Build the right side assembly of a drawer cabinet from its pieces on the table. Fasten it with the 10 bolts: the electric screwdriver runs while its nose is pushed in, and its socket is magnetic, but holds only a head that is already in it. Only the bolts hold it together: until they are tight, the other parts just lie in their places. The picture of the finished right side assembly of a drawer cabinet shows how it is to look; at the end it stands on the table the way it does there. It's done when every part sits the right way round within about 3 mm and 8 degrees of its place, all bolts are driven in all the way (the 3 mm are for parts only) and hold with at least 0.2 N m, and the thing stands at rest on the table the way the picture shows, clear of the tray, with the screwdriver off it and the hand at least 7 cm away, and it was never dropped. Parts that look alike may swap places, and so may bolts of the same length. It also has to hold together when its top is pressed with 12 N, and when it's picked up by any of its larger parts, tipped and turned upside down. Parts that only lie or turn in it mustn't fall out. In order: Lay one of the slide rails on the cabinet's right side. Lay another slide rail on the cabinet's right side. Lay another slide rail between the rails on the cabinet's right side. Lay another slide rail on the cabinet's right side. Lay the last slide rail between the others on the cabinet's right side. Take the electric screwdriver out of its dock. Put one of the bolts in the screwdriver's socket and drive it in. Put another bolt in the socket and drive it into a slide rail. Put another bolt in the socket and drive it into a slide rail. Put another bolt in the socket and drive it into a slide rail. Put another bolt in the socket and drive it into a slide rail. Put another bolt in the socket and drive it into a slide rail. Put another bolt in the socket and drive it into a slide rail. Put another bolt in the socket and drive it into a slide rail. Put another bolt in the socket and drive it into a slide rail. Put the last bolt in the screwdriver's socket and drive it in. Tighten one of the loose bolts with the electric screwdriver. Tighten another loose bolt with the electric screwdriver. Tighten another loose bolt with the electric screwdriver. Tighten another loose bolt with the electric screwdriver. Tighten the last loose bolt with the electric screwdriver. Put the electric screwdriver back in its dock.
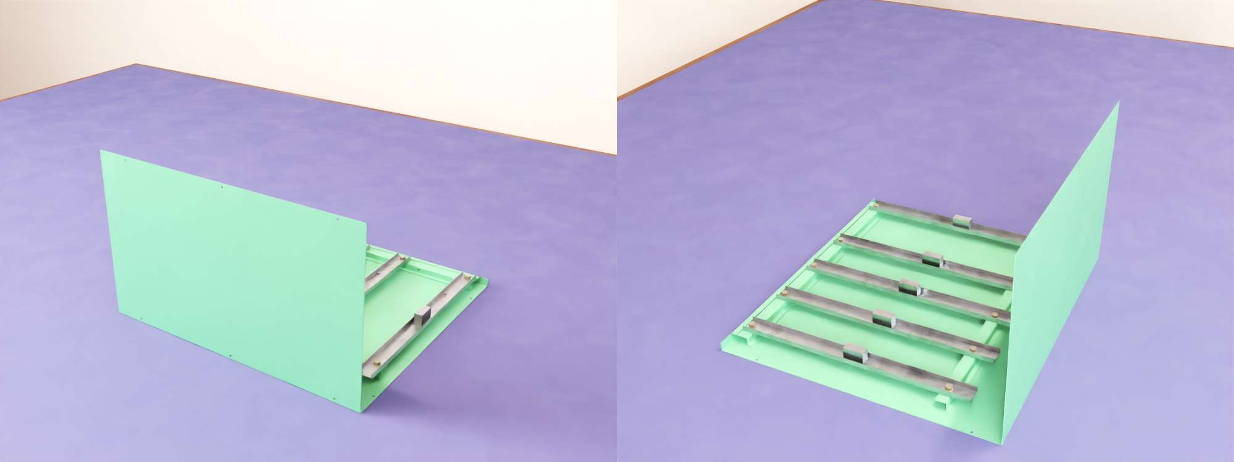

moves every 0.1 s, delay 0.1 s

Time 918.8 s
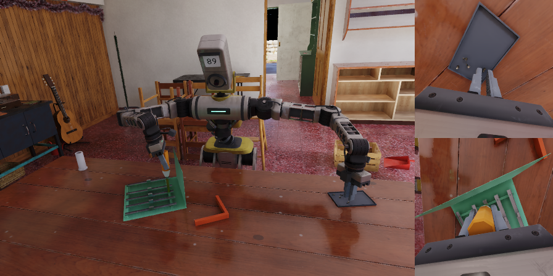C522 R449632498526597501507500400032e394591556 L629660465499600500536500407012e634598537

hold
hold
hold
hold
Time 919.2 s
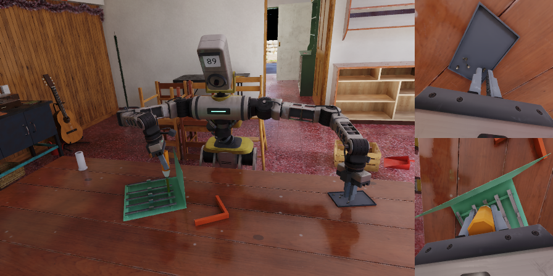C522 R449632498526597501507500400032e394591556 L629660465499600500536500407012e634598537

hold
hold
hold
hold
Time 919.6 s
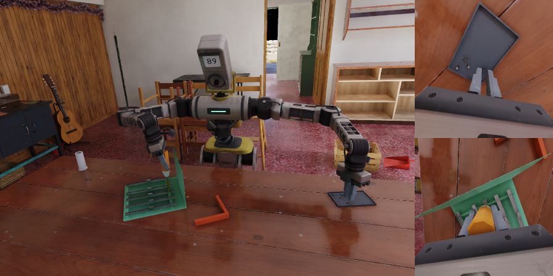C522 R449632498526597501507500400032e394591556 L629660465499600500536500407012e634598537

hold
hold
hold
hold
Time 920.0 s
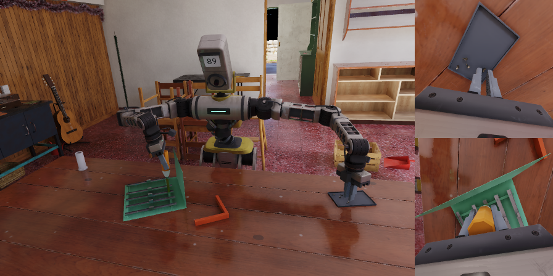C522 R449632498526597501507500400032e394591556 L629660465499600500536500407012e634598537

hold
hold
hold
hold
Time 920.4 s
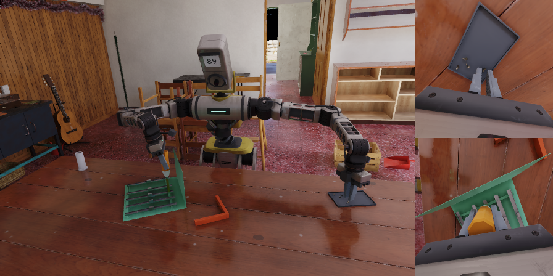C522 R449632498526597501507500400032e394591556 L629660465499600500536500407012e634598537

hold
hold
hold
hold
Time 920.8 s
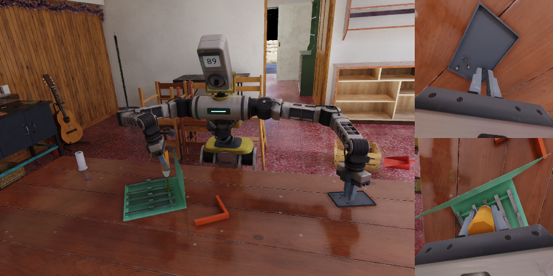C522 R449632498526597501507500400032e394591556 L629660465499600500536500407012e634598537

L500502500
L501504500
L501505500
L501504500
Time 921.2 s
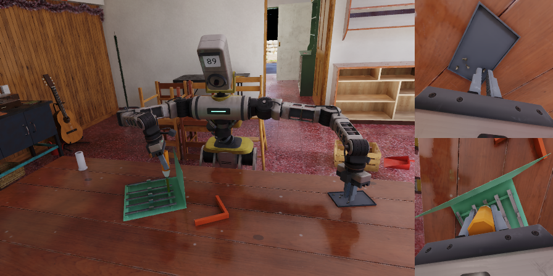C522 R449632498526597501507500400032e394591556 L629661465499600500536500407012e634598537

L501504500
L501504501
L501504501
L501503500
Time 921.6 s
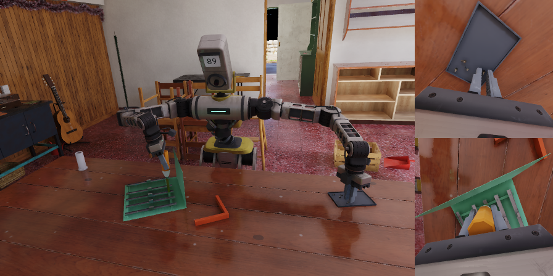C522 R449632498526597501507500400032e394591556 L630663466499600500536500407012e634599537

L501503500
L501504500
L501504500
L501504500
